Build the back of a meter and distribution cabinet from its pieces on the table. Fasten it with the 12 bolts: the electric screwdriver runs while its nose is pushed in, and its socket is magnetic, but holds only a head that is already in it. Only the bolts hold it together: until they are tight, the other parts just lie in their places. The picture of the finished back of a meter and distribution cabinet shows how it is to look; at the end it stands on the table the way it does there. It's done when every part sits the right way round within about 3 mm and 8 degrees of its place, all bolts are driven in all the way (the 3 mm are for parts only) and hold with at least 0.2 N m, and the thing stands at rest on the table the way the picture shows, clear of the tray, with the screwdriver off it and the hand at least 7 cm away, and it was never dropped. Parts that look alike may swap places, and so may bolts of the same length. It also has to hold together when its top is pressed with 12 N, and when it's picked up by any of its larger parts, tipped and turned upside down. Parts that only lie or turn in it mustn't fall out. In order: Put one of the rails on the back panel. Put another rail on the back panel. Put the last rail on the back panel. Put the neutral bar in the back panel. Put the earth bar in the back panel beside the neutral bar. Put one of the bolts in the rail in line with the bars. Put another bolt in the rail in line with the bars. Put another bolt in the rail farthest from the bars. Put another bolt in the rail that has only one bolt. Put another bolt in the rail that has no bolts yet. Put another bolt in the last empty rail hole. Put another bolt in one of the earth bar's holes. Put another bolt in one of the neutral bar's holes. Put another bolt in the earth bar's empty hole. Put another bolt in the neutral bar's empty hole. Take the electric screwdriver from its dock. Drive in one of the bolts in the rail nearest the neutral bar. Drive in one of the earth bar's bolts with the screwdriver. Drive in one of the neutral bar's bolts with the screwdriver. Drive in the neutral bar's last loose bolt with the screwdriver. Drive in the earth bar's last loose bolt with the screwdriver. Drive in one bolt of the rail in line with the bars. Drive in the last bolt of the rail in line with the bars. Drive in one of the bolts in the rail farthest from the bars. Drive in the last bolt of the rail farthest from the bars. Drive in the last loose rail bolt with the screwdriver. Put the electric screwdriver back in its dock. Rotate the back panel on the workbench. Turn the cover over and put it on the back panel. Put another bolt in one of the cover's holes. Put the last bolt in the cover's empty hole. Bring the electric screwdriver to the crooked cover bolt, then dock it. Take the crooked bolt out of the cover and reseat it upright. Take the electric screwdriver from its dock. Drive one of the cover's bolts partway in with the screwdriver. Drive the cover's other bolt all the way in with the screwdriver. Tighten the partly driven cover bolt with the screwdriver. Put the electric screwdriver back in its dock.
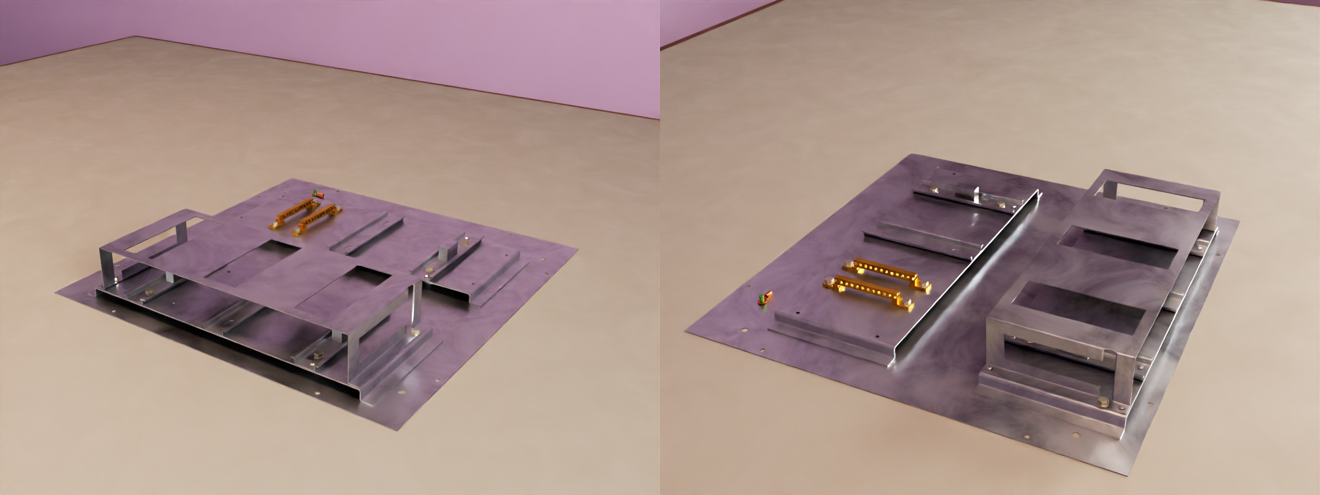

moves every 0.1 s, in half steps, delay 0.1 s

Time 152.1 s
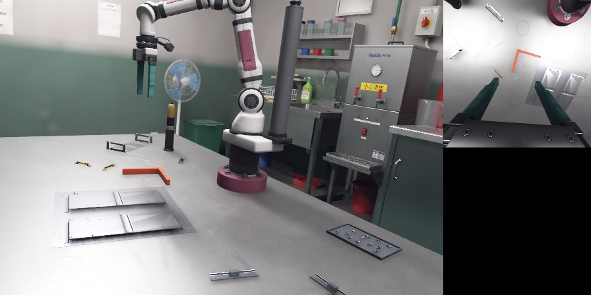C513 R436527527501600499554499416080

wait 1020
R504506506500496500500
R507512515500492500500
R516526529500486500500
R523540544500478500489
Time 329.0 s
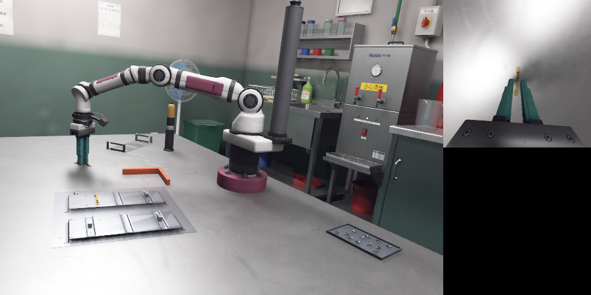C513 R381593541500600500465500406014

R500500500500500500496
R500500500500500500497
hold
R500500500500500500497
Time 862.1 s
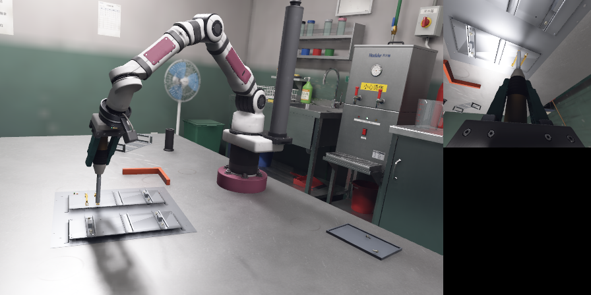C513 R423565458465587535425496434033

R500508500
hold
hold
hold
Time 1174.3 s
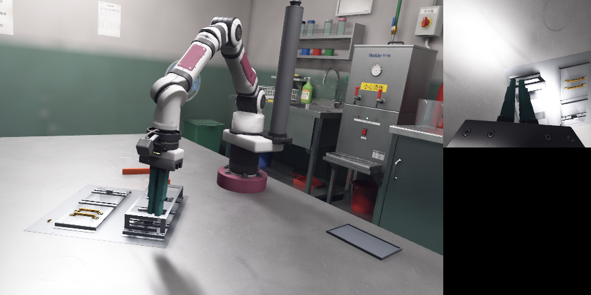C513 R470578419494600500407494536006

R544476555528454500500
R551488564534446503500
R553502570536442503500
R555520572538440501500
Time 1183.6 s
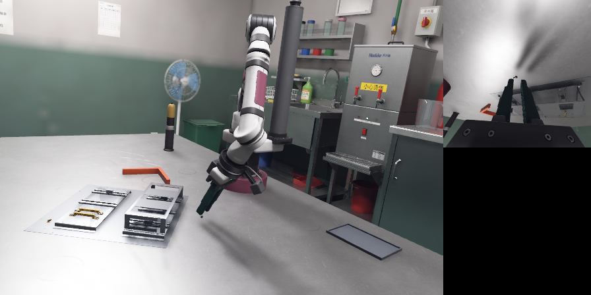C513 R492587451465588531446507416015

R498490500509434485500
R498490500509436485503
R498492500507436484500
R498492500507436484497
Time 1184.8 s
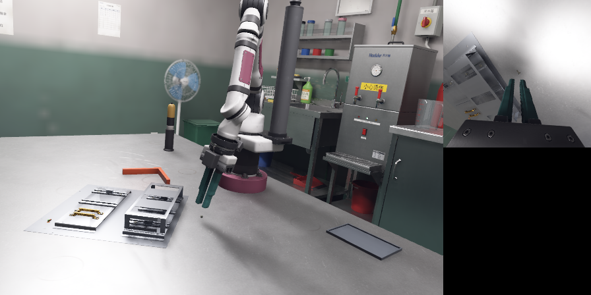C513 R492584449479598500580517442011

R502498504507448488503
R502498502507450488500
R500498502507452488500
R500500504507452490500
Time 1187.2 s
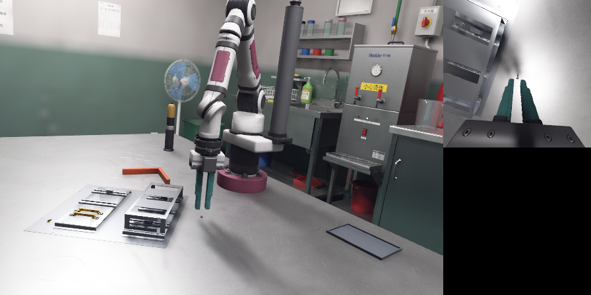C513 R494587450500600501597499523014

hold
hold
hold
hold
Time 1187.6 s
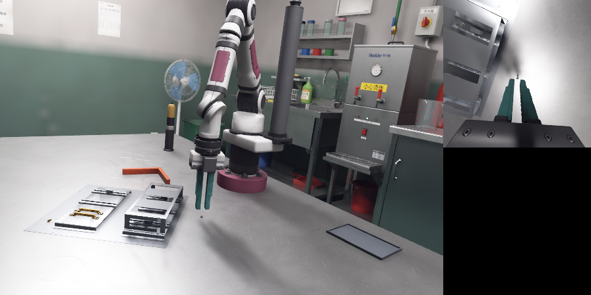C513 R494587450500600501597499523011

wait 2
R500500500500500500503
R500504500
R500508502500498500500
R500514502500498500497
R500520502500498500500
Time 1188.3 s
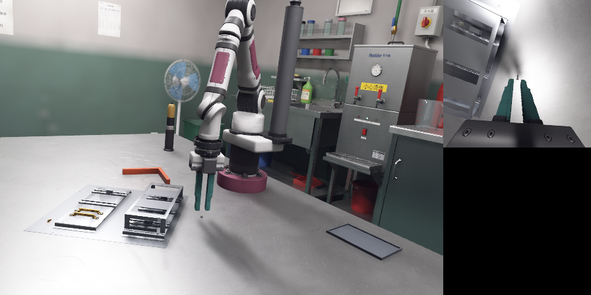C513 R494588450500600501597499523014

R500522502500496500500
R500520500
R500514500
R500508500
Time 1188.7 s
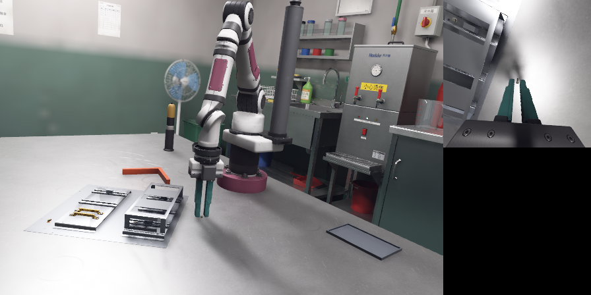C513 R494593451500600501597499525011

R500506502
R500504500500500500503
hold
R500500500
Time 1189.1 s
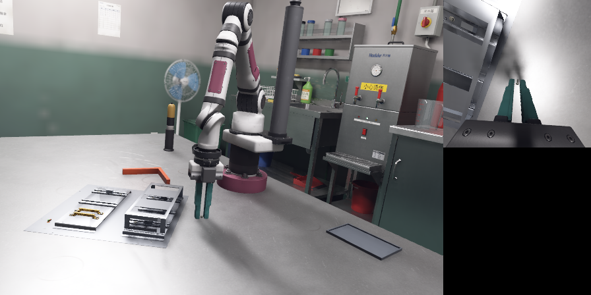C513 R494594451500600501597499525011

hold
R500500500500500500497
hold
hold
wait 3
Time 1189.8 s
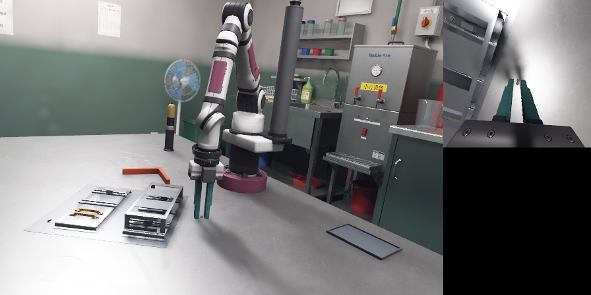C513 R494594451500600501597499525014

hold
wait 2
R500500500500500500497
hold
R500500500500500500497
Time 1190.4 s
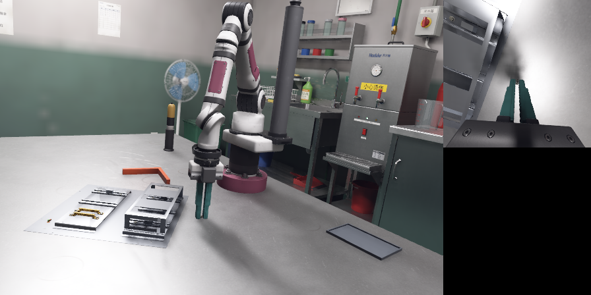C513 R494594451500600501597499525007

hold
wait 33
R500498500
R500494500
R500488500
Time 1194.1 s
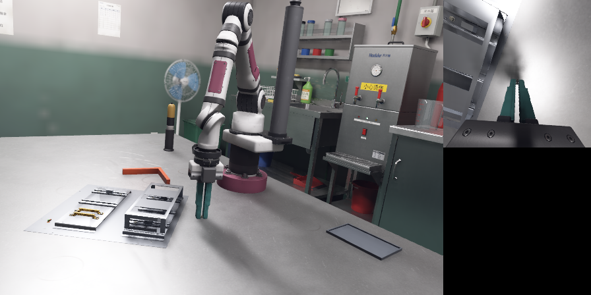C513 R494594451500600501597499525006

R500482498
R500476494500494500500
R499476486500482500500
R498478472500470500500
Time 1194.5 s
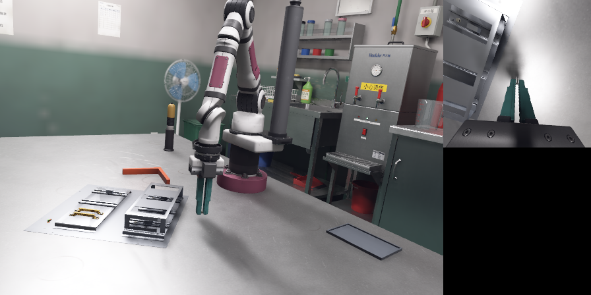C513 R494590450500600501596500527006

R499486458502456500500
R500494446500444500500
R496504440500438500500
R494512441500438500500
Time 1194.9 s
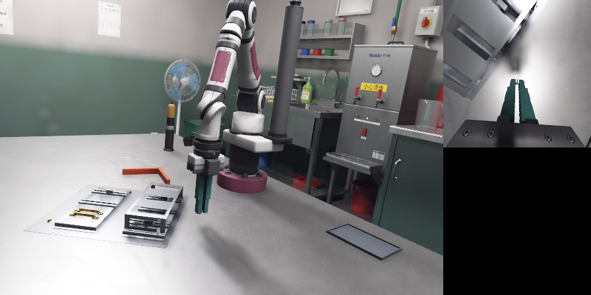C513 R495587442500600502583499556006

R496518450498446500500
R499520462498458500500
R500522476498472500500
R499520488498486500500
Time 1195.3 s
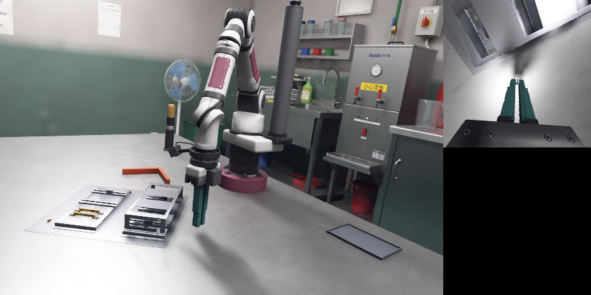C513 R494590431500600502554498584006

R498514496498494500500
R498508500
R500506500
hold
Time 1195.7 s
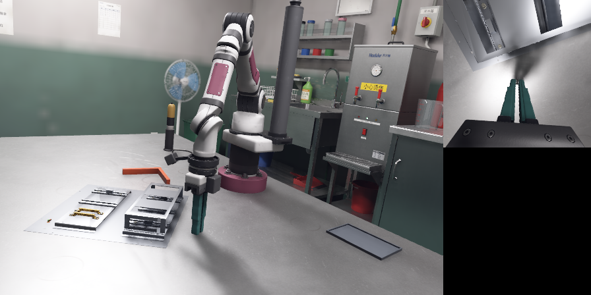C513 R494593430500600501548499588006

hold
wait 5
R500500500500500500506
hold
hold
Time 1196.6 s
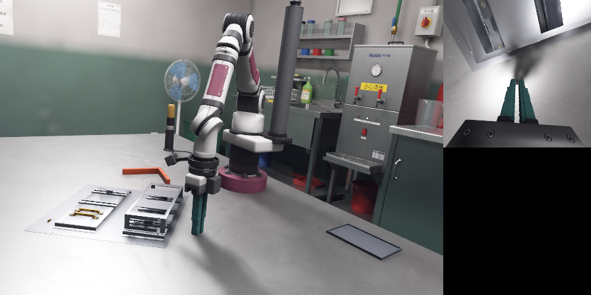C513 R494594430500600501548499588006

hold
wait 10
R500498500
R498496500
R500494502
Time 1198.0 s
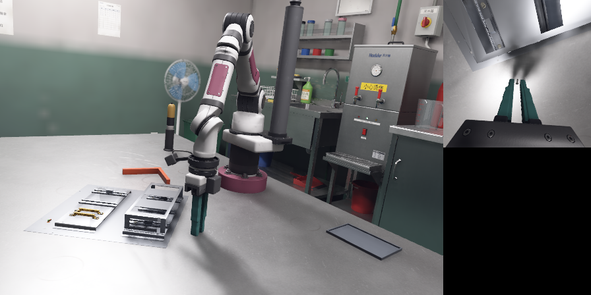C513 R494594430500600501548499588012

R502490502
R504484500504500504500
R504480500507500513500
R506478498512500523500
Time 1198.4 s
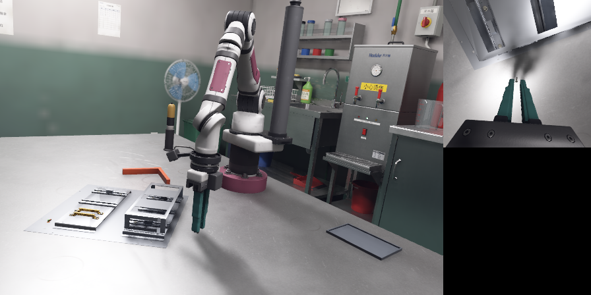C513 R495591430497600503548499588012

R508476497519500536503
R508478495527500548500
R508480495530500556500
R510486495530500560495
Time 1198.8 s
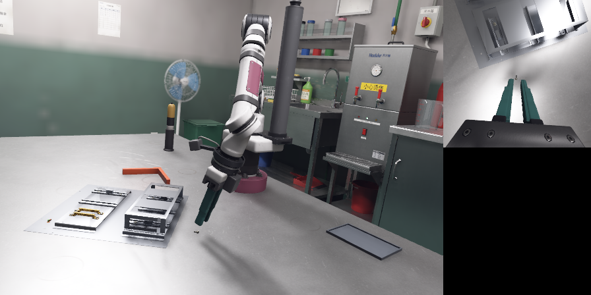C513 R496586430468593518548499588015

R512492495531500562500
R510500495532500561500
R508508495530500556500
R508516497527500548500
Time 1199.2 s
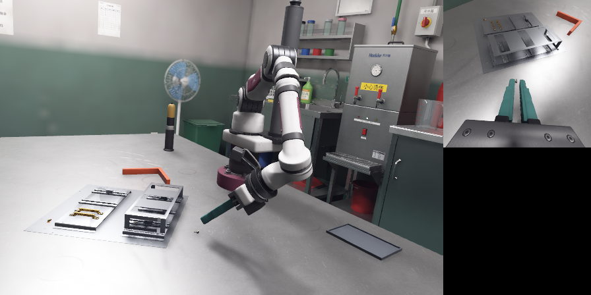C513 R498585429436568535548501587010

R506520500521500540500
R502518502516500527500
R498516504509500515500
R496512504504500506500
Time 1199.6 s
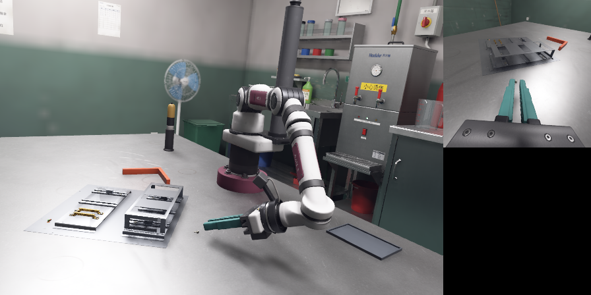C513 R498589428419539544549501587010

R494506502
hold
R498502500
hold
hold
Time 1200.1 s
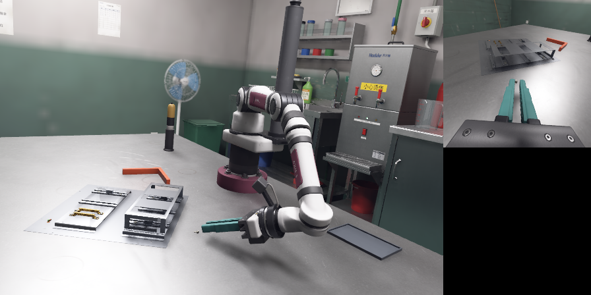C513 R497590429418537545548502587010

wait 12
R498502500
R496504502
R492506503500502500500
R488510505500504500500
R485512507500506500500
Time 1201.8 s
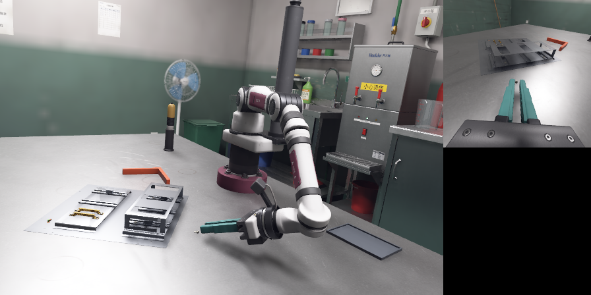C513 R496591429419537545549501587010

R485510507
R490508505500502500500
R494506504
R496504502
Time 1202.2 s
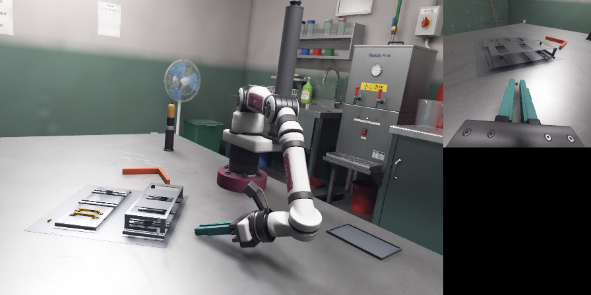C513 R493593431420537548552501586010

hold
R496502502
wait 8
R498500500
R498498500
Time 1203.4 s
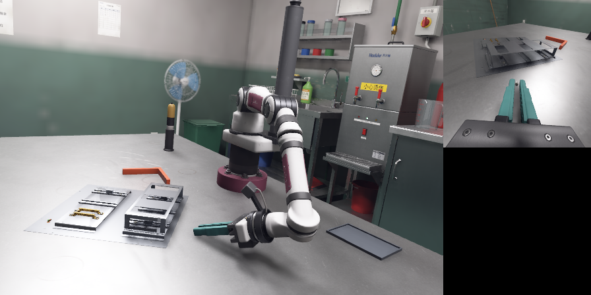C513 R493594431420537548552501586010

R500496500
hold
hold
hold
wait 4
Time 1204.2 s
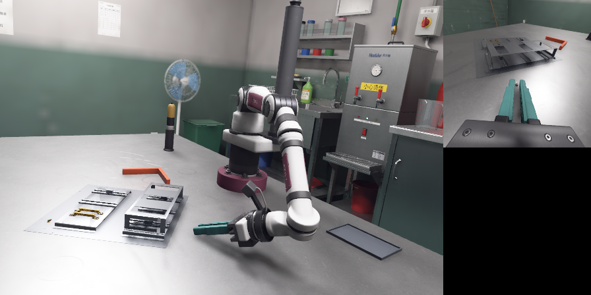C513 R493593431420537548552501586010

hold
R500502500
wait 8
R500500500500500500490
hold
hold
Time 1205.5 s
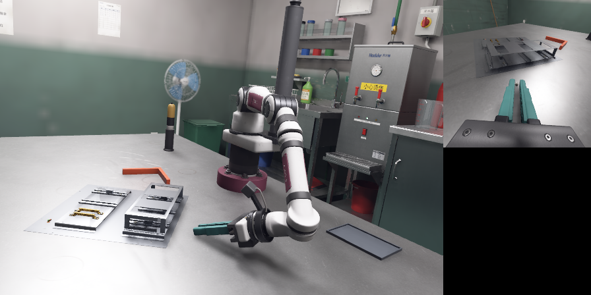C513 R493593431420537548552501586010

hold
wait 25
R500496500
R502492500
R504486498
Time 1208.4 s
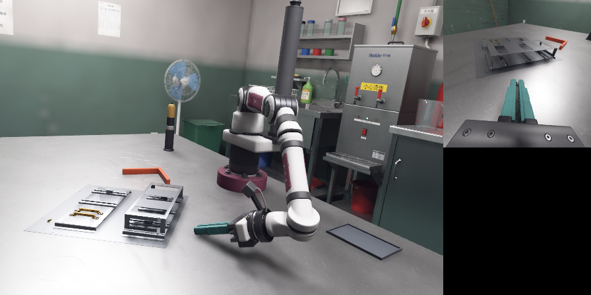C513 R493593431420537548552501586004

R506480496
R502474496492506503500
R498468498484514505500
R494466498473522508500
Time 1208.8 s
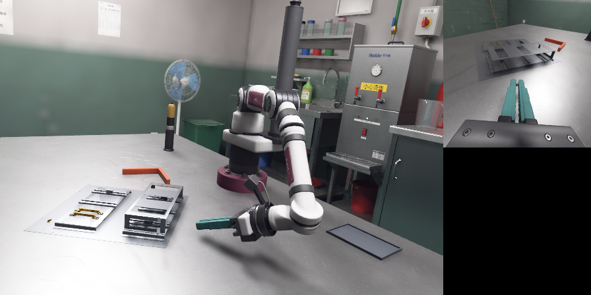C513 R494589430421538548553504585004

R490466495461530513500
R488468495453536515500
R486472493451540516500
R484476493451544518500
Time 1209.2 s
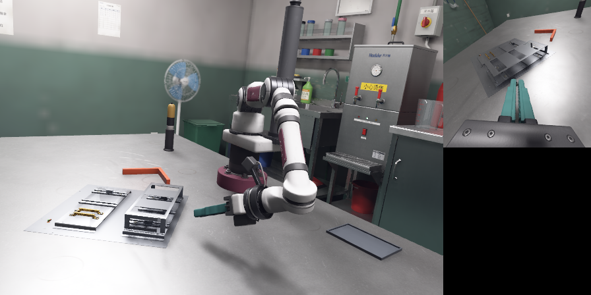C513 R492581429428545552568530567004

R484478493451546518500
R486480493452546521500
R486482493454548521500
R484486495454550521500
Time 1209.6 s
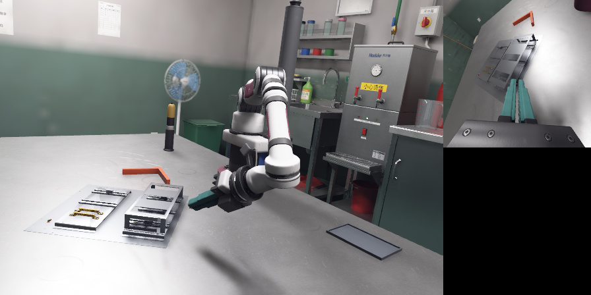C513 R488576426439556556577559524004

R486486495454550521500
R486488495456552521500
R484490493458554519500
R484492493460556519500
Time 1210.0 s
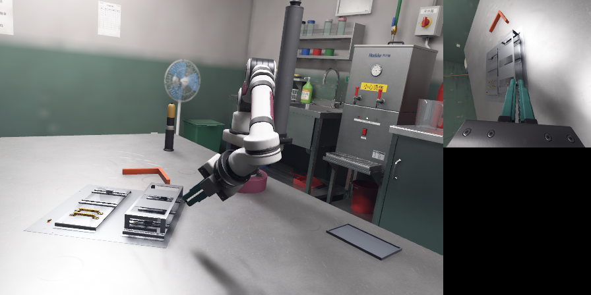C513 R484573425451567556566571473004

R486494493460558521500
R486496495460560521500
R486496495462560521500
R486496493464562519500
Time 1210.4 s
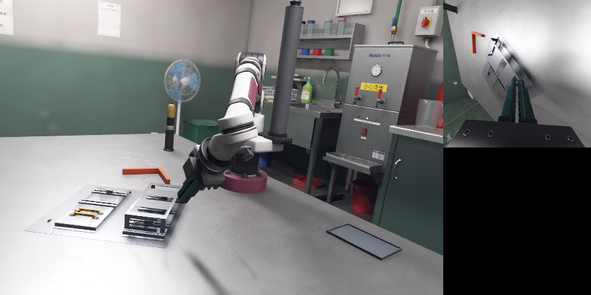C513 R480571424464577553533564430004

R486498493466564520500
R487500491468564520500
R487500491471564518500
R487502491471564516500
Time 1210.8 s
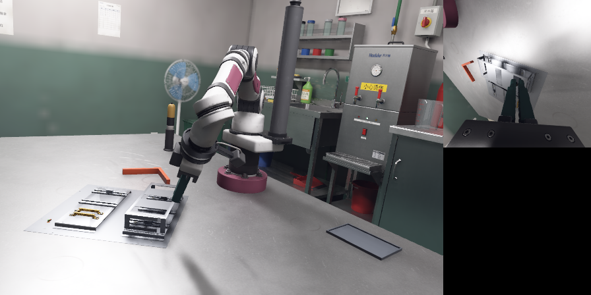C513 R477570423476585547485545412004

R487504489473564516500
R485504489475564516500
R485506489475564514500
R487510489477564512500
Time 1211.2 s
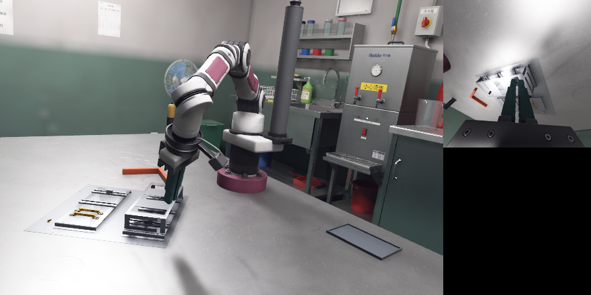C513 R475570422485590540445526421004

R487512491479564512500
R487514491479564510500
R485516491479564508500
R487522491483556507500
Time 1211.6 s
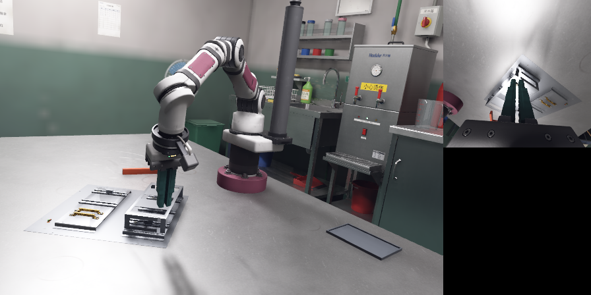C513 R472573421494596529409507460004

R488530493488544505500
R492536497492528503500
R496540502496514504500
R498536502498506502500
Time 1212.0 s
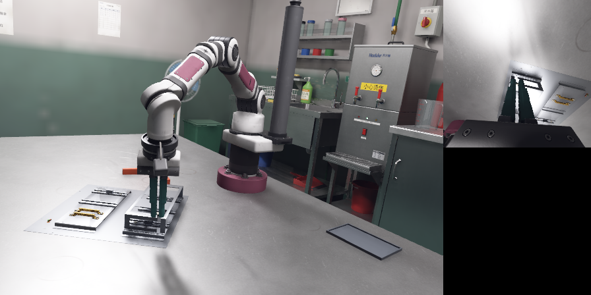C513 R470580420499598521400501492004

R500528502
R502518504
R502510502
hold
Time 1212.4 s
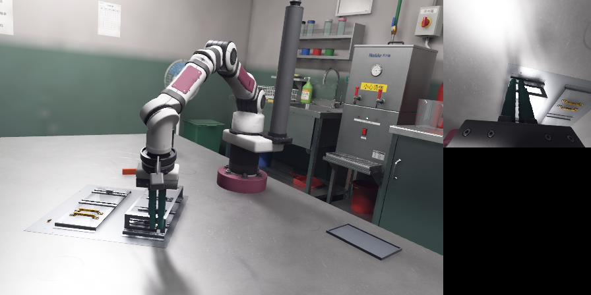C513 R470586420499598520400500495004

hold
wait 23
R500502502
R500504504
R502508504
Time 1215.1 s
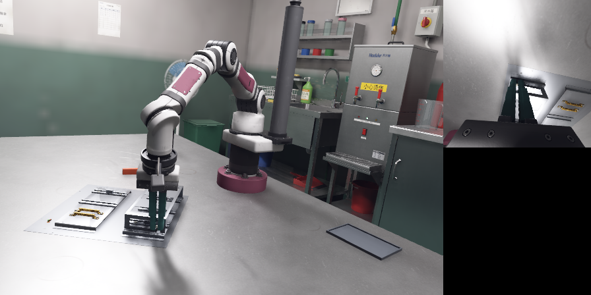C513 R471587421499598520400500495004

R502510504500500502500
R502508504
R500506502
R500506500
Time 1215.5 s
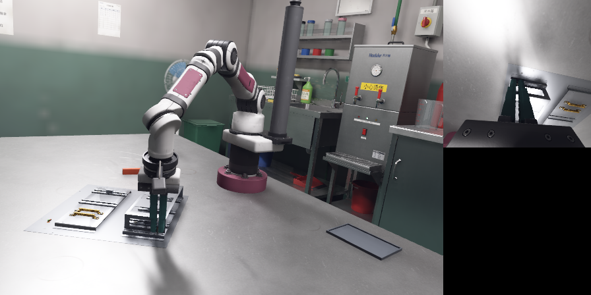C513 R471588422498598520400499495004

R500504500
hold
hold
hold
hold
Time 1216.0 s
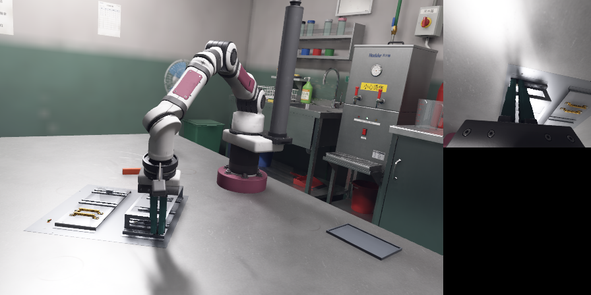C513 R471589422498598520400499495004

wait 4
R500502500
hold
R500504500
R500504498
R500504498
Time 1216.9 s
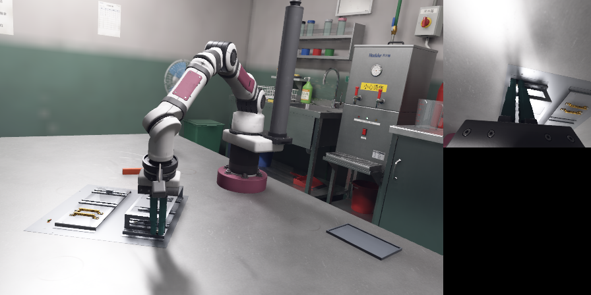C513 R471590422498598520400499495004

hold
hold
R500504500
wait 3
R498502502
R498502500
hold
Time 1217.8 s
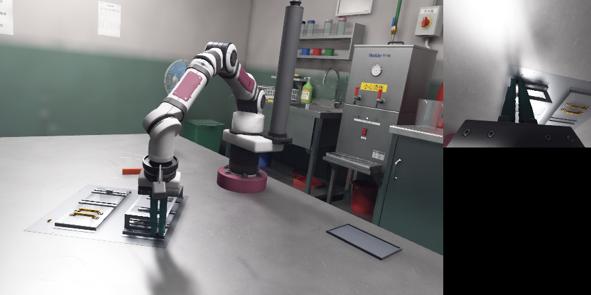C513 R471590422498598520400499495004

hold
R500502500500500500500
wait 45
R500502500500500500509
hold
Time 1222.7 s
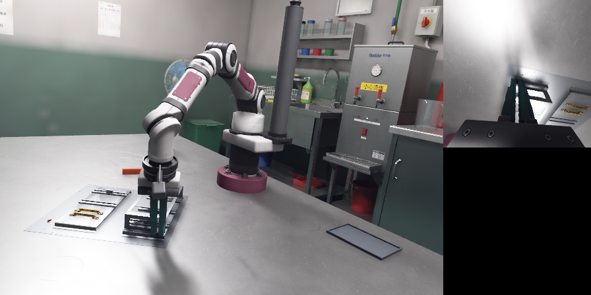C513 R471590422498598520400499495004

hold
hold
R500500502
R500500502500500500509
hold
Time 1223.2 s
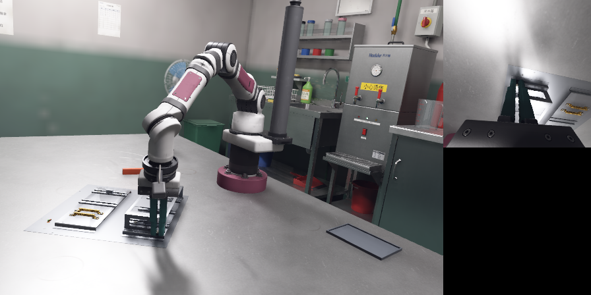C513 R471590422498598520400499495005

hold
hold
hold
R500500500500500500514
R500500500500500500508
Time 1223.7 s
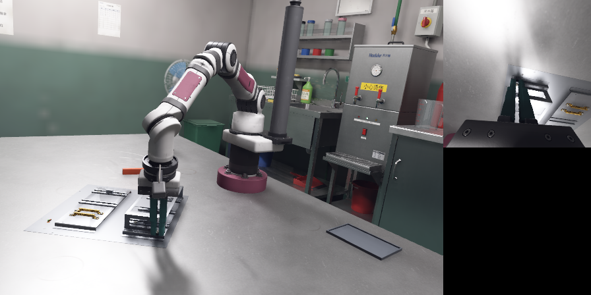C513 R471590422498598520400499495012

R500500500500500500497
hold
hold
R500500500500500500497
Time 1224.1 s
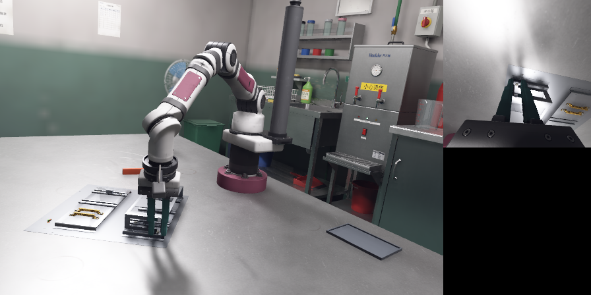C513 R471590422498598520400499495016

hold
hold
hold
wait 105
R500496498
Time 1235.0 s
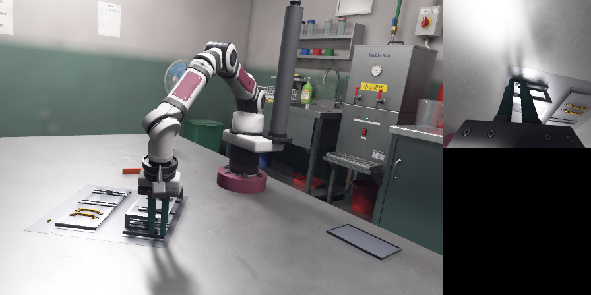C513 R471590422498598520400499495012

R500488498
R500476496
R498466494
R496458504
